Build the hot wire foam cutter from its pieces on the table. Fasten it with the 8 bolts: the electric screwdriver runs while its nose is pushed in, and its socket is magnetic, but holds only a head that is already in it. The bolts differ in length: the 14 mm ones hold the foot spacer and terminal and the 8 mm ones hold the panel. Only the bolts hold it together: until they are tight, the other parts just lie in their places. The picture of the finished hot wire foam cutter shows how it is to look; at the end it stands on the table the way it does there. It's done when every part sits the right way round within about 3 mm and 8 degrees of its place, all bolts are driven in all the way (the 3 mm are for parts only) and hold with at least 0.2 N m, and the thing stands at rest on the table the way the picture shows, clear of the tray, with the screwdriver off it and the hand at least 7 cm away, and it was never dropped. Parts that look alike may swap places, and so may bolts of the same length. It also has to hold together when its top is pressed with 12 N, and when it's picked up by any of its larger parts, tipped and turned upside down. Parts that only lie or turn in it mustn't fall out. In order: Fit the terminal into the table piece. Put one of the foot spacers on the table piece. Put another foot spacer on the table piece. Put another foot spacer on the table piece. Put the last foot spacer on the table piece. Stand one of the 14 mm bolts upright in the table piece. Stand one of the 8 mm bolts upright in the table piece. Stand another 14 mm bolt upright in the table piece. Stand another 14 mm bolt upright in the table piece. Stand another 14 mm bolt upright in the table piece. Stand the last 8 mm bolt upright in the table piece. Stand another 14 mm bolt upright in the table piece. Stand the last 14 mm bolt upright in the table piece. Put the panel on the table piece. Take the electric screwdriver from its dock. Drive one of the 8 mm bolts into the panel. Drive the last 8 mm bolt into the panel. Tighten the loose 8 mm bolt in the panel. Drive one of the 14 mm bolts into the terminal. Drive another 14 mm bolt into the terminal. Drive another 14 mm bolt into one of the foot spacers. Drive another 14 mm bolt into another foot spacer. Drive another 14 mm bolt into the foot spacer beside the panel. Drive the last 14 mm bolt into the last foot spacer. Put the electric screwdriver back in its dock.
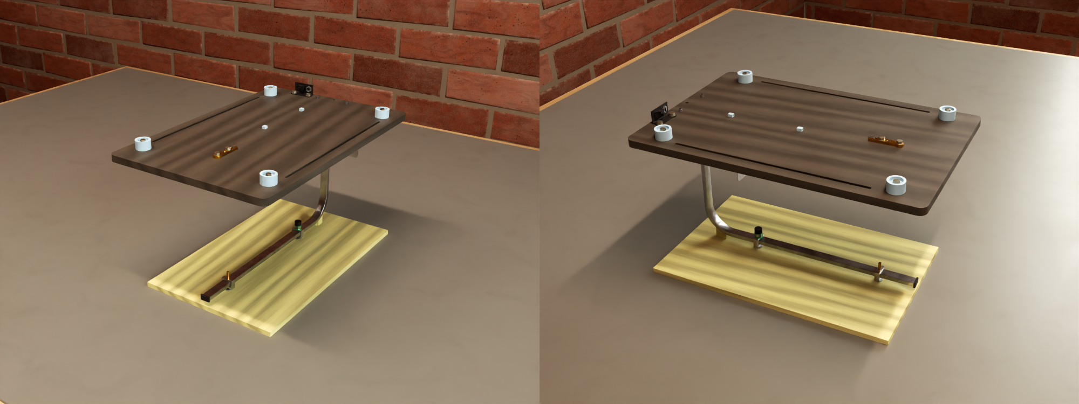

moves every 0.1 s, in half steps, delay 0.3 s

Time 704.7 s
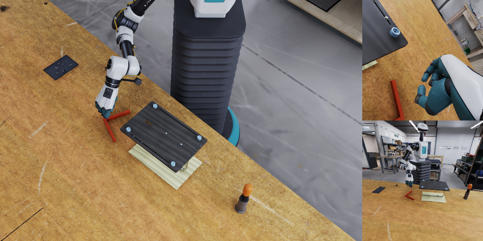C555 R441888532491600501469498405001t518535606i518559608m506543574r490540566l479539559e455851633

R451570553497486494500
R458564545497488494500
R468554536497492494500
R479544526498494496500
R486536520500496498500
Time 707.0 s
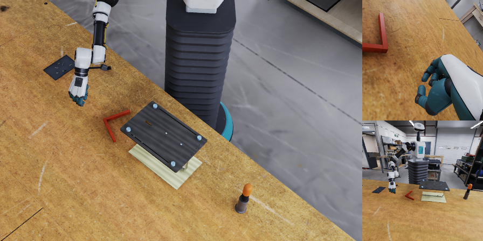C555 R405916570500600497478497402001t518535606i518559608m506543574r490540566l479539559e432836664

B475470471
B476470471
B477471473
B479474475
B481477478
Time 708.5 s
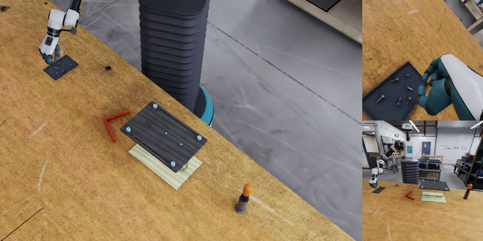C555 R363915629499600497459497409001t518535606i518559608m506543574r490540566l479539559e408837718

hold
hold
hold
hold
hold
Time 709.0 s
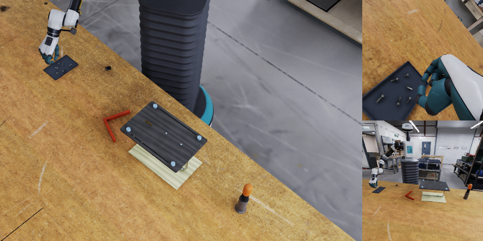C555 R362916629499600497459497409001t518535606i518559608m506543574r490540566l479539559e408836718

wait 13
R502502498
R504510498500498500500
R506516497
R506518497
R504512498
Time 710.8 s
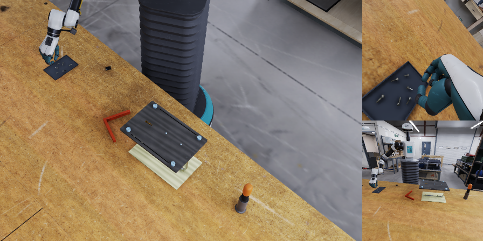C555 R362916629499600497459497409001t518535606i518559608m506543574r490540566l479539559e408837718

hold
hold
hold
hold
hold
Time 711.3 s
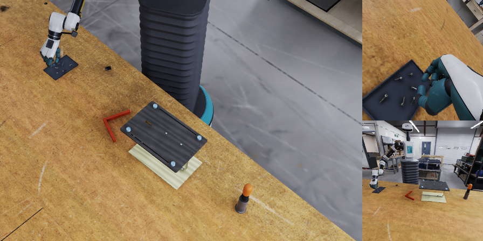C555 R363920628499600497459496409001t518535606i518559608m506543574r490540566l479539559e410840716

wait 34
R502498500
R500506500
R500516502502500500500
R502522502
R506522501
R504518502
R504514500
R504510498
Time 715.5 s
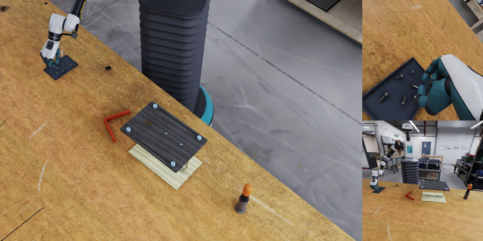C555 R363923629499600497459497409001t518535606i518559608m506543574r490540566l479539559e412843714

R504506498
hold
hold
hold
hold
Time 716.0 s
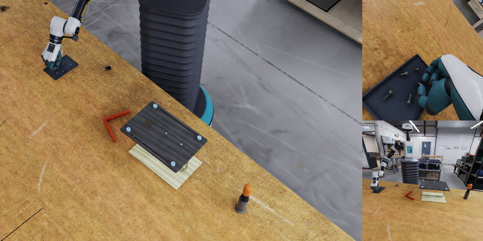C555 R363927629499600497459497409001t518535606i518559608m506543574r490540566l479539559e414846713

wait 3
R502498498
R502500498
hold
R502500500
hold
R502500498
hold
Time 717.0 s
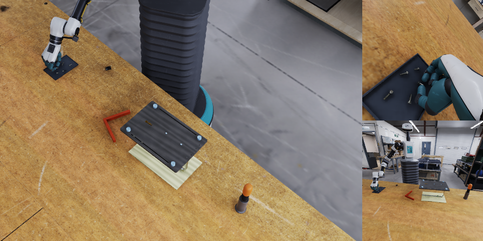C555 R363928629499600497459497409001t518535606i518559608m506543574r490540566l479539559e415846712

hold
R502498500
R502500500
hold
R502496500t499500500
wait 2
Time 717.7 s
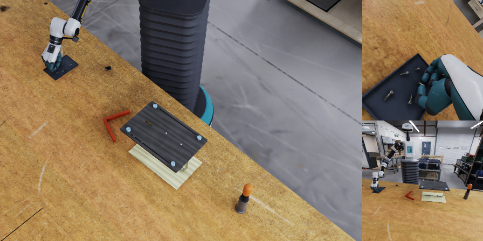C555 R363928628499600497459497409001t518535606i518559608m506543574r490540566l479539559e415847712

hold
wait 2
Rt500504500i500495500
hold
Ri501495500
Ri501495499
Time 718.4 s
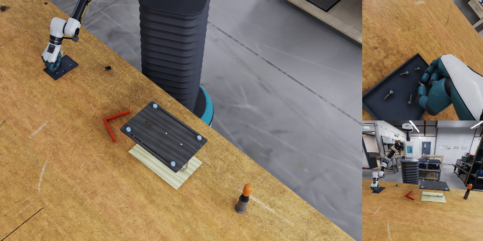C555 R363928629499600497459497409001t517535606i518559608m506543574r490540566l479539559e415846712

Rt500502500
Rt500503500i500497500
Rt501500499i500499499
R502498500t501501498i500498498m500500498r500501498l500500498
Rm500500497r500500497
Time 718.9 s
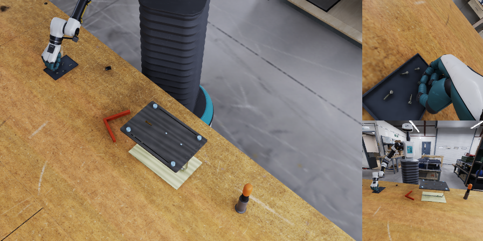C555 R363928629499600497459497409000t517539607i519553608m506543574r490540566l479539559e415846712

Rt500503499i500497499m500500497l500500497
Rm500500497r500500497
Rm500500497l500501498
Rr499501498
hold
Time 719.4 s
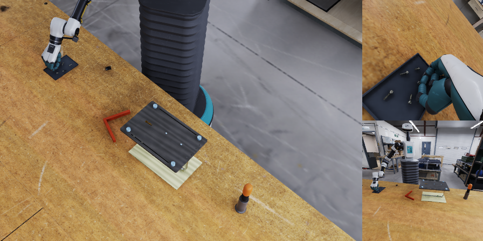C555 R363928629499600497459497409000t518539606i519552608m506543571r490540563l479539557e415846712

hold
hold
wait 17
R506488495
R511476489500500498500
R523464469500502496500
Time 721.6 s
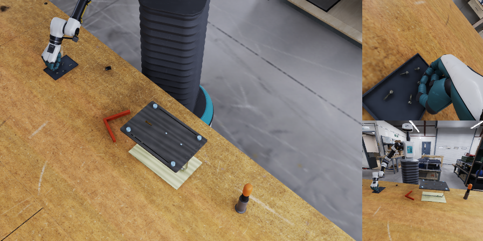C555 R363928629499600497459497409000t518539606i519552608m506543569r490541561l478540555e415846712

R535458448499504494500
R545456429497506492500
R550456422497506492500t499502499
R554456420497506492500
R554456420497506494500
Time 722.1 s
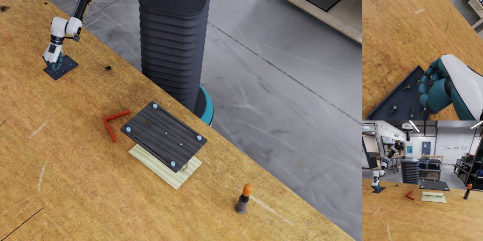C555 R368921621502600497458498409000t518539606i519552608m506543569r490541561l478540555e414846711

R554456420495508494500
R552456422495508494500t500502499
R547460431495508494500
R538468444498506496500
R530474457498506498500
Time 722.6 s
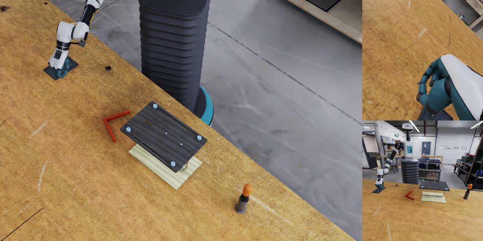C555 R381911601508599493452498412000t517539606i519552608m506543569r490541561l478540555e421854700

R521480468498504498500
R514486480
R507492491
hold
hold
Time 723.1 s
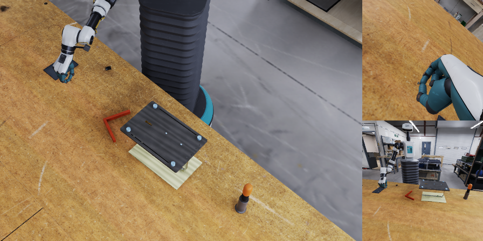C555 R389905589510599490448497415000t517539606i519552608m506543569r490541561l478540555e429860689

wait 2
B500501500
B503506500
B509515500
B515525500
B520534500
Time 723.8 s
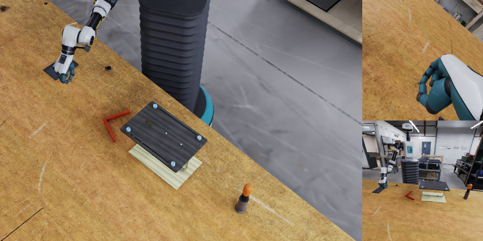C555 R389904589511599490448497415000t517539606i519552608m506543569r490541561l478540555e429860688

B524543500
B528549500
B531554500
B533557500
B532557500
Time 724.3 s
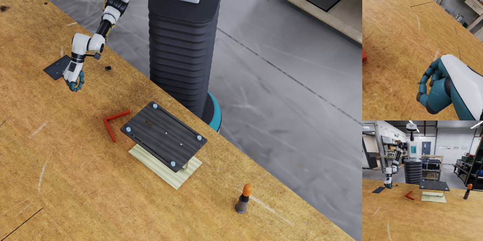C555 R404904575510599490448497415000t517539606i519552608m506543569r490541561l478540555e442860676

B532557500
B531555500
B529550500
B525544500
B520536500
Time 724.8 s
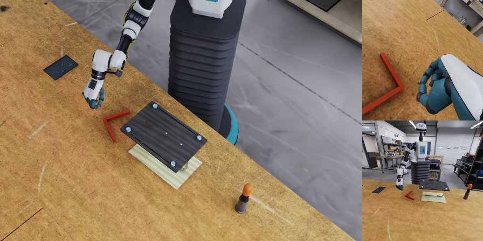C555 R430904551510599491448497415000t517539606i519552608m506543569r490541561l478540555e467860652

B516527500
B510517500
B504508500
hold
hold
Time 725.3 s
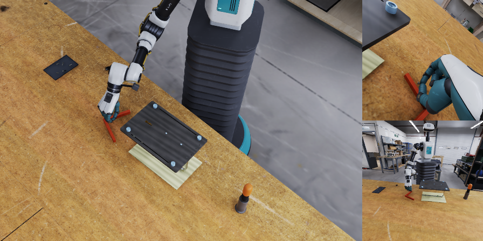C555 R447904535510599491448497415000t517539606i519552608m506543569r490541561l478540555e485860635

hold
hold
hold
hold
hold
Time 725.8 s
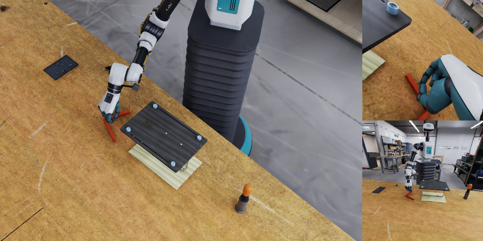C555 R446904535511599490448497415000t517539606i519552608m506543569r490541561l478540555e487860633

hold
hold
hold
hold
hold
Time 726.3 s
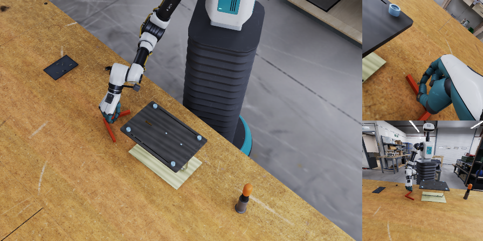C555 R447904534510599490448497415000t517539606i519552608m506543569r490541561l478540555e487860633

hold
hold
hold
Ri501497498
hold
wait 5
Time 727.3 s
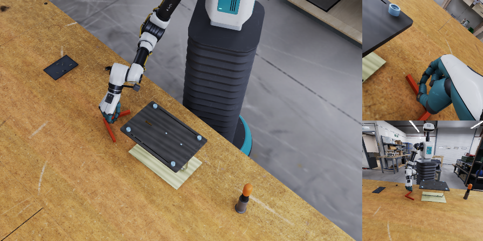C555 R447904534510599490448497415000t517539606i520552608m506543569r490541561l478540555e487860633

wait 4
Rt501502499
hold
R502494500
R507476493
R512452485500502500500t500502499
R519428474498504498500
R526414465498506496500
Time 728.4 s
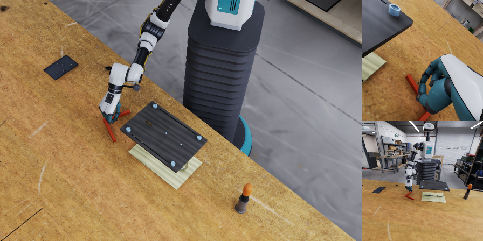C555 R447904534510599490448497415000t517539606i520552608m506543569r490541561l478540555e487860633

R534410458498506496500
R539416452498506496500
R544422445498506496500
R548426441496508496500
R552440436495508494500
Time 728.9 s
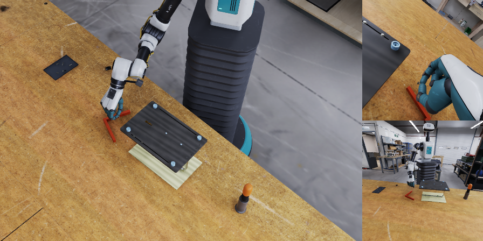C555 R452888528512599488445497417000t517539606i520552608m506543569r490541561l478540555e488860626

R557456430495508494500
R558480425497508494500
R559502427497506494500
R552524436496504496500
R543538451496504496500
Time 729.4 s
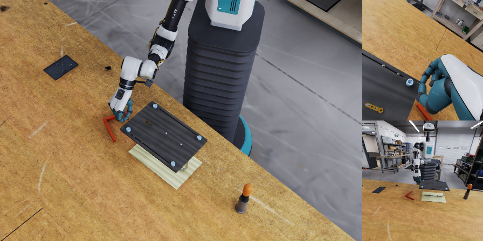C555 R464872512515598484440496420000t517539606i520552608m506543569r490541561l478540555e500860606

R529538469
R518530480
R511526491
R508522495
hold
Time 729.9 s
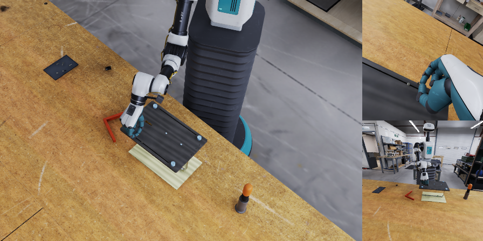C555 R475878497518597481436497423000t517539606i520552608m506543569r490541561l478540555e513857594

hold
R502498502
hold
hold
hold
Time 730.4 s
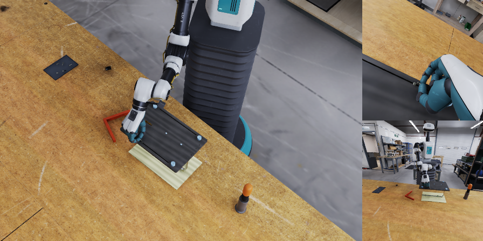C555 R476883495518596481436497423000t517539606i520552608m506543569r490541561l478540555e515858594

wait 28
R502496502
R500496502500502500500
hold
Rt501502499
R502500502
R502504502
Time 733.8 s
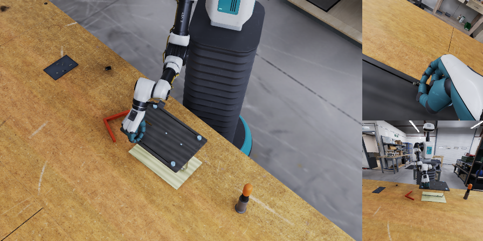C555 R476883495518596481436497424000t517539606i520552608m506543569r490541561l478540555e515858594

R502506502t500502499
R502504502
hold
hold
hold
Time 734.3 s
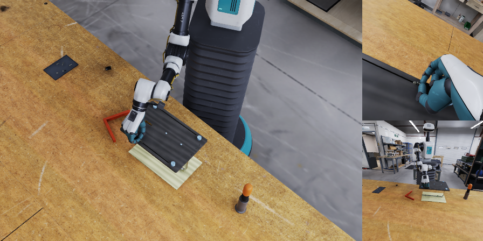C555 R476884495518596481435497424000t518539606i520552608m506543569r490541561l478540555e515858595

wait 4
R502498502
hold
R502500504
hold
R502498502
R502498500
R502500500
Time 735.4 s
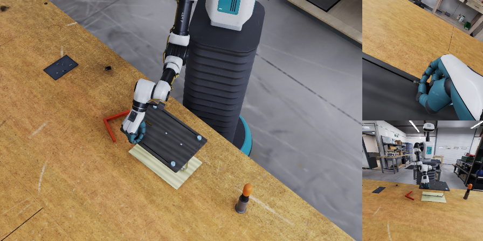C555 R476885496518596481435497424000t518539606i520552608m506543569r490541561l478540555e515858595

hold
R502496502
hold
hold
hold
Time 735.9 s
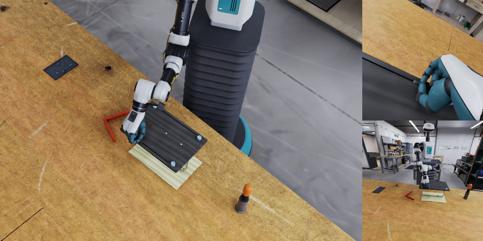C555 R476885496518596481435497424000t518539606i520552608m506543569r490541561l478540555e515858595

hold
hold
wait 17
Ri500498499
Rt500501500i500499500
Rt500499500i500501500
